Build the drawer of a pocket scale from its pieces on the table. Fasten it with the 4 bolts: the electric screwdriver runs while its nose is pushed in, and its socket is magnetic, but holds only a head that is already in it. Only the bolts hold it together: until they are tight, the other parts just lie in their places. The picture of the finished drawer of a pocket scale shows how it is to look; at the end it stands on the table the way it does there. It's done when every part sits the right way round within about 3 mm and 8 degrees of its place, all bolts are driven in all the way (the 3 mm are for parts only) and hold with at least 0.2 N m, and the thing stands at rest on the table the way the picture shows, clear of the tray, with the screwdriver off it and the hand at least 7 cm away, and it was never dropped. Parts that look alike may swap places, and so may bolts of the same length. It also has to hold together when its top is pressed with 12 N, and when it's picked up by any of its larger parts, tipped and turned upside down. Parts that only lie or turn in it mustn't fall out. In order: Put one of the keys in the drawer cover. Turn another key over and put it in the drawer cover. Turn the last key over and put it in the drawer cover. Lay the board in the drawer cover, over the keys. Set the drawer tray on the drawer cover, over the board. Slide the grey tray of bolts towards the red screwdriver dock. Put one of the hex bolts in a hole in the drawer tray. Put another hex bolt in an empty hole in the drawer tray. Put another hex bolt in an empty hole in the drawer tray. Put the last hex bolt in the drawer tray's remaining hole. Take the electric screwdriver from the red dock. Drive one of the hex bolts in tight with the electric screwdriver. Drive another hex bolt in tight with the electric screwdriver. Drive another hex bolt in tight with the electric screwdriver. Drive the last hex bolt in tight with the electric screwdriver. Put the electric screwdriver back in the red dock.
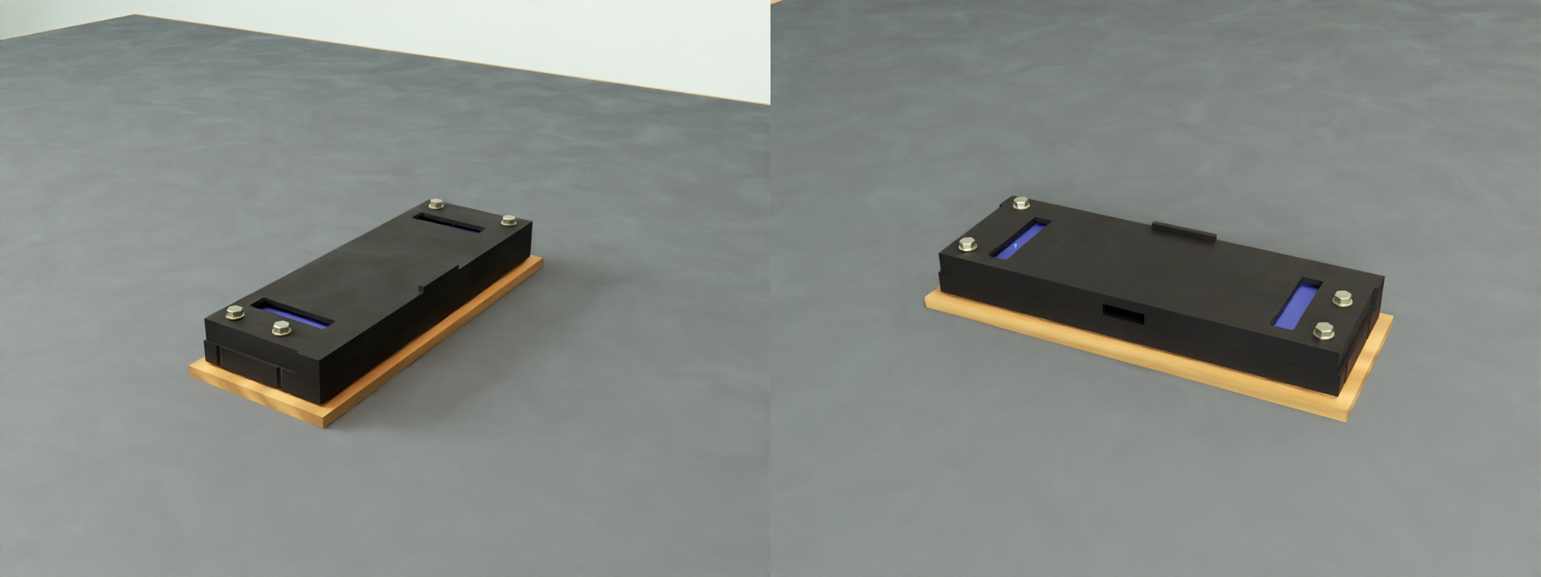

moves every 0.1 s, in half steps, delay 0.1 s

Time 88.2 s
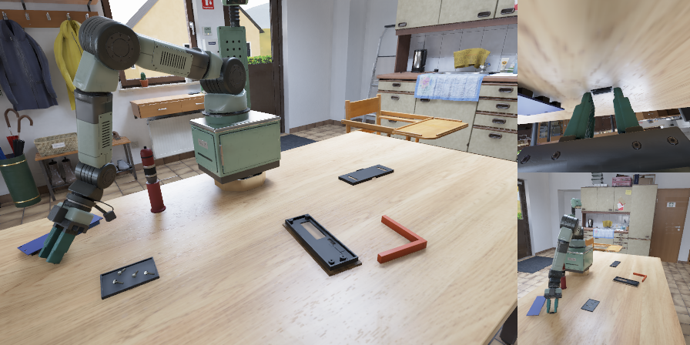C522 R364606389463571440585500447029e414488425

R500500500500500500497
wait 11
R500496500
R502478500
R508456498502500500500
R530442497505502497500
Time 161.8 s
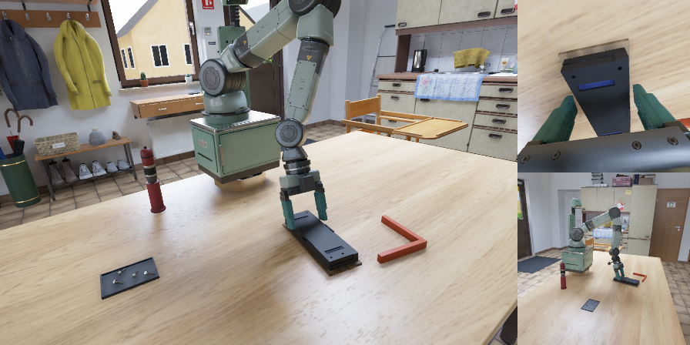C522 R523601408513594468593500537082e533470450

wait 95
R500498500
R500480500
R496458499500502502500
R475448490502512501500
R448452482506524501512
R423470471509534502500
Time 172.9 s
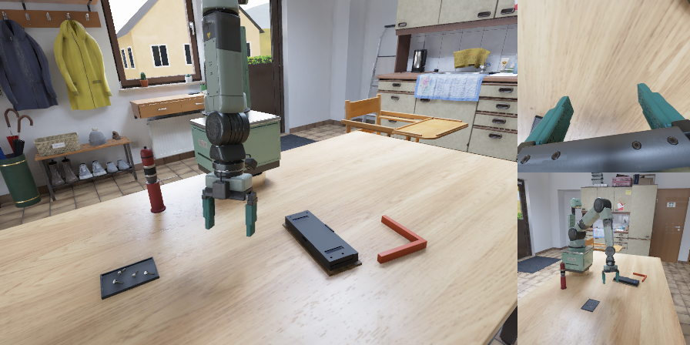C522 R473592389494599485592500461094e479456425

R402502470507536496500e385516491
R407502473507534494500
R401502473507536494500
R405502474507534494500
R406502476505532495500
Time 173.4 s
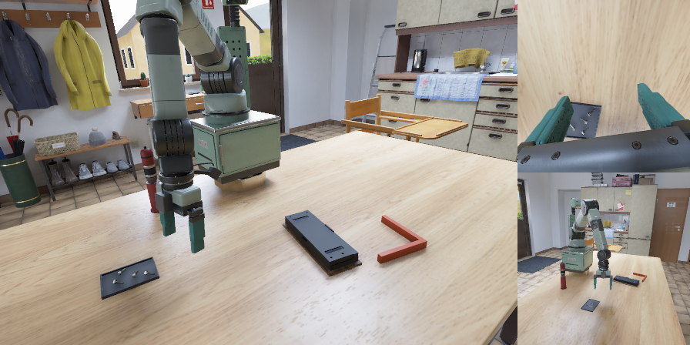C522 R448592381495600494574500433094e450461423

R402502476505532495500
R407504479504532493500
R415514479502528493500
R430526484503524495500
R458534490501514498500
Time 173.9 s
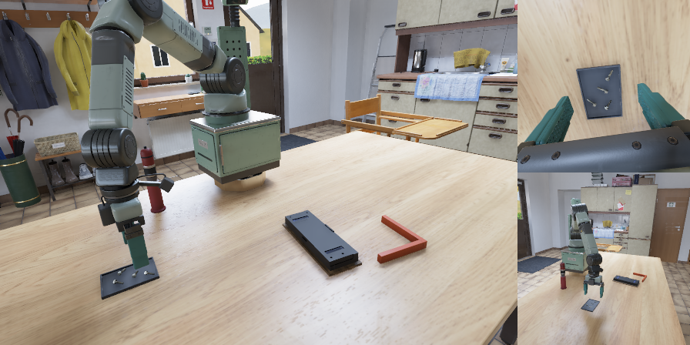C522 R425594375499600499554500416094e431469424

R478536493500508500500
R493530496
R498520499
R498514500
R500510500
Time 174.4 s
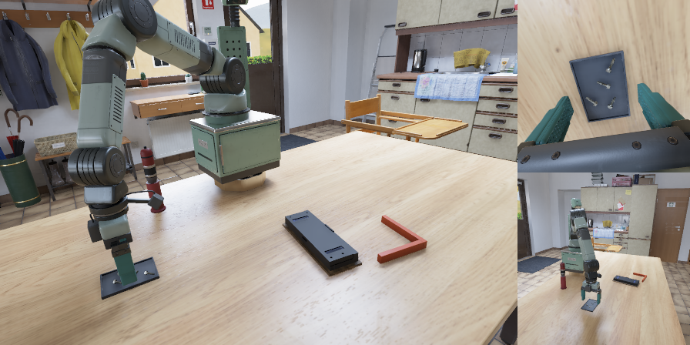C522 R420601374500600500549500413094e427477422

R500506500
R502504500
R500502500
hold
hold
hold
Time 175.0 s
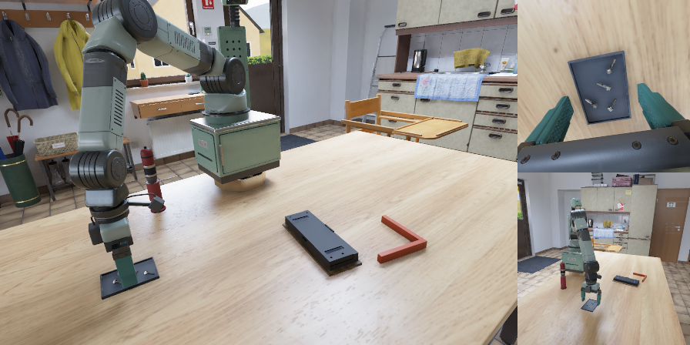C522 R420603373500600500549500413094e427478421

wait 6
R500508500
R500518500
R498522500
R498518500
R500512500
R500508500
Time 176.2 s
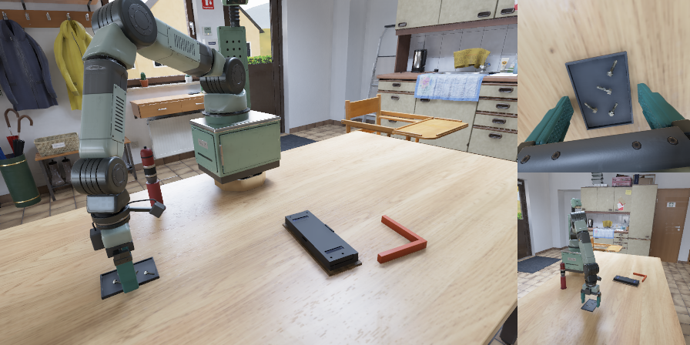C522 R420606374500600500549500413094e427481420

R500506500
R500504498
hold
R500500500
R500500500500500500460
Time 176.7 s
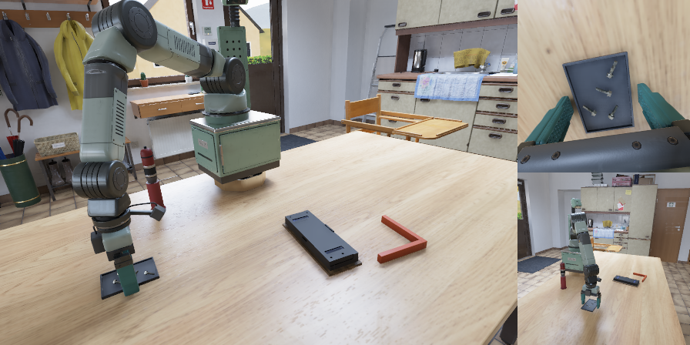C522 R420608373500600500549500413094e427482420

R500500500500500500460
R500500500500500500460
R500500500500500500460
R502500500500500500490
R502500500500500498490
R502500500500500500490
hold
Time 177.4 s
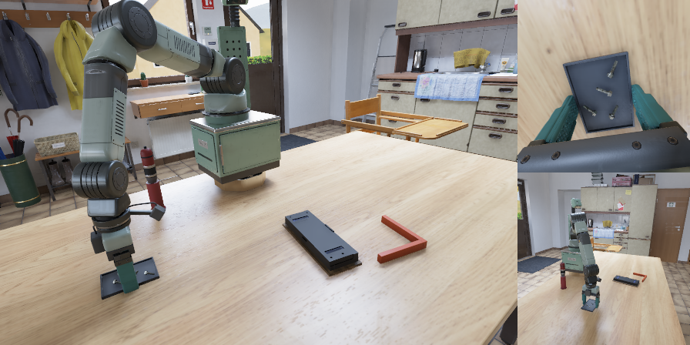C522 R420608373500600500549500413077e427482420

hold
hold
hold
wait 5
R503500503
R504500509
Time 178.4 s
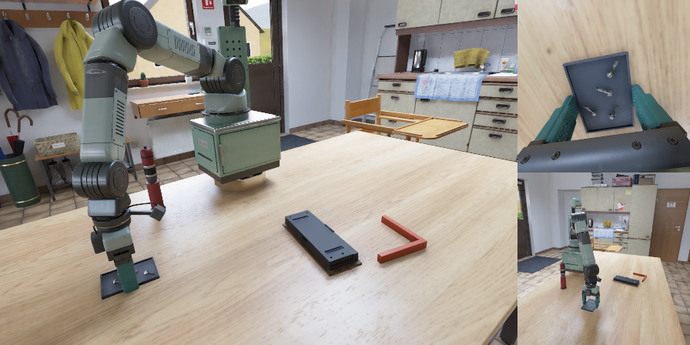C522 R420608374499600500549500413077e427482420

R509500518
R511500528
R515500536
R517500543
R521500553
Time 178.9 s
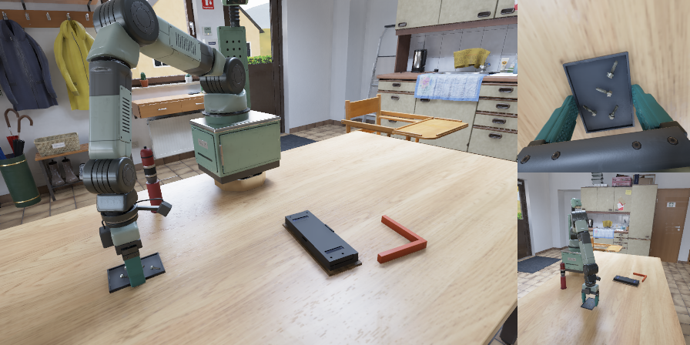C522 R422608379499600499549500413077e428479420

R522500558
R524500556503500497500
R521498554
R518498547
R514498540
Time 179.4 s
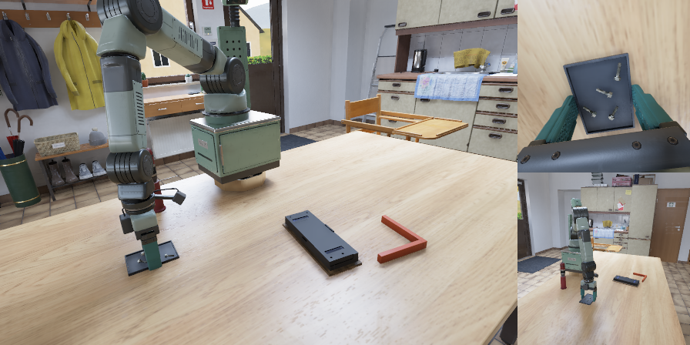C522 R427608391500600499550499413077e431474421

R513498528
R510498524
R506498515
R502498508502500500516
hold
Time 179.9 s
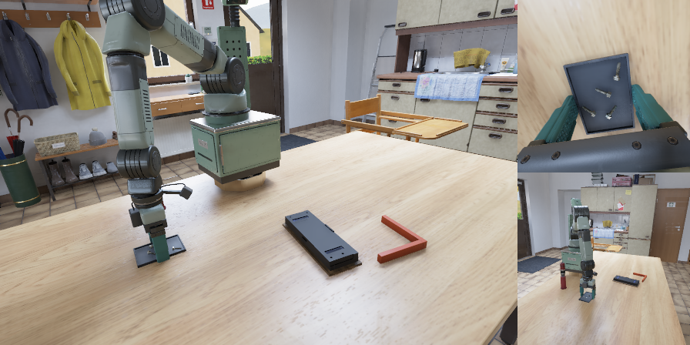C522 R429608397500600500549500413077e433472422

hold
hold
hold
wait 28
R500496500
R500478502501496498500
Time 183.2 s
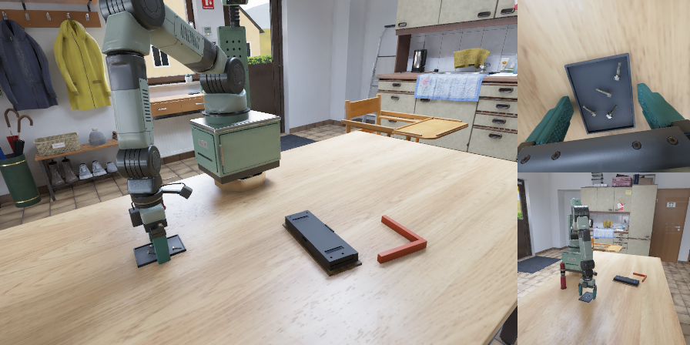C522 R429608397500600500549500413093e433471422

R500462502504490493500e463476534
R503464503510480483500
R503472503517470475460
R503478503524460470460
R504480501529454466460
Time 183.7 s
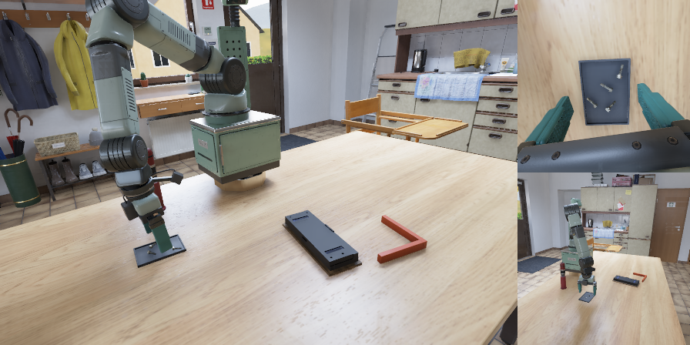C522 R430600398512599511564501423093e421470429

R505482503531452468500
R505482503534452471460
R505484503538454477460
R506484501540452478465
R506484501543450481500
